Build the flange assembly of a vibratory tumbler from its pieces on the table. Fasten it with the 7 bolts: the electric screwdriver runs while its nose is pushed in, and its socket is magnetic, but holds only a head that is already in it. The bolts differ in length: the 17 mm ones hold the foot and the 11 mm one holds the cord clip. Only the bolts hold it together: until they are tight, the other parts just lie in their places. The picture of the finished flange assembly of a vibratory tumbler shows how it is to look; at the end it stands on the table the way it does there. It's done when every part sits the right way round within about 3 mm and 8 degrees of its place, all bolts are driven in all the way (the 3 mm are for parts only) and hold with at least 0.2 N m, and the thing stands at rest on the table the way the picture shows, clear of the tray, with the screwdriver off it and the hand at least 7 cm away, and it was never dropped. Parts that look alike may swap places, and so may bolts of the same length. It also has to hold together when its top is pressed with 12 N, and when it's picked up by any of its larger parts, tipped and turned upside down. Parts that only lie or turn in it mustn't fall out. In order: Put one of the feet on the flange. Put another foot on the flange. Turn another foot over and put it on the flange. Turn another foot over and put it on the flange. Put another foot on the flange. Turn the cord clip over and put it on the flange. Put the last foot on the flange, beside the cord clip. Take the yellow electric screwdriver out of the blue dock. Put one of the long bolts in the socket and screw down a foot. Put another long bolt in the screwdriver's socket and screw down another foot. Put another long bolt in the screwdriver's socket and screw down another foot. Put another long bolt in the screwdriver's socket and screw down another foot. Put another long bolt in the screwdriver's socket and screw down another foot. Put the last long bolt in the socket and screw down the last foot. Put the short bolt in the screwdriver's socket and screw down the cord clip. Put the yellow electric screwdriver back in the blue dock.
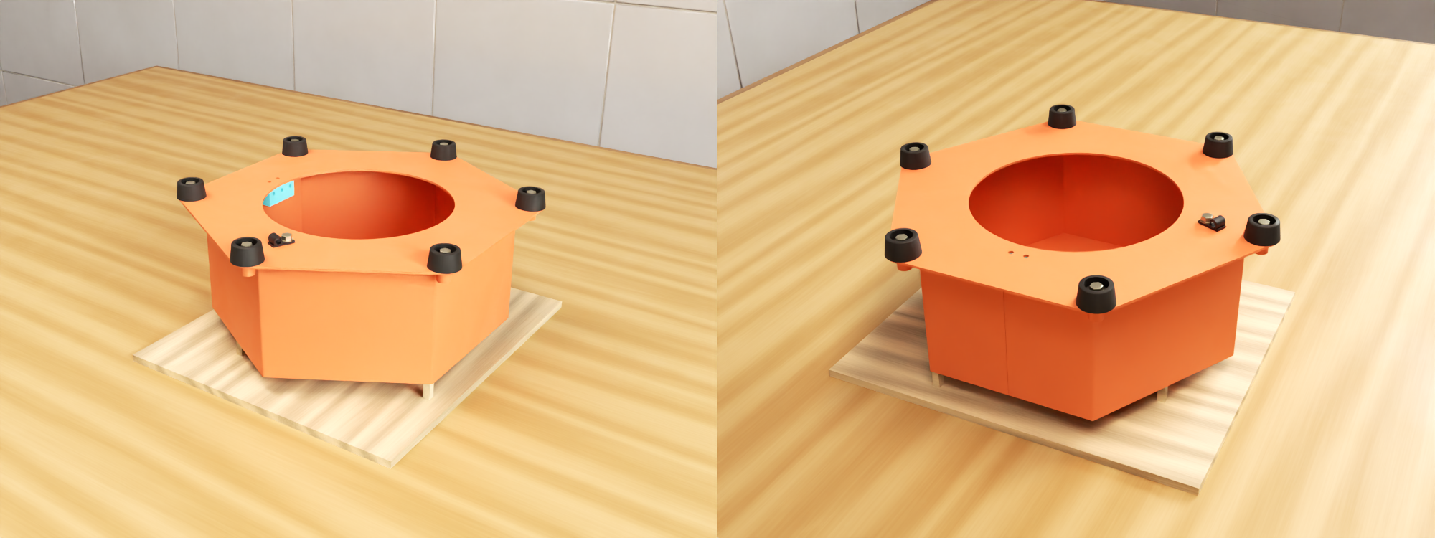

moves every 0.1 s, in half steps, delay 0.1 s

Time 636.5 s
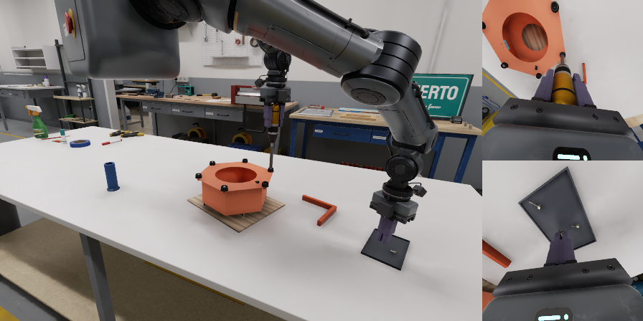C520 R602606397494600497554501416003e559500360 L530545468499600502591500542036e474438496

hold
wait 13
L501502502
hold
L500502503
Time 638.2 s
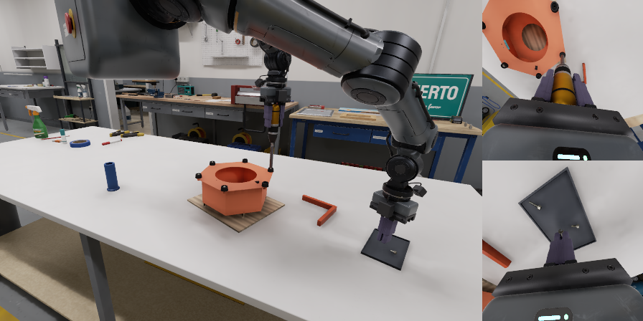C520 R602606397494600497554501416003e559500360 L530545468499600502591501542036e473438496

hold
L498500504
L498500504
L498502504
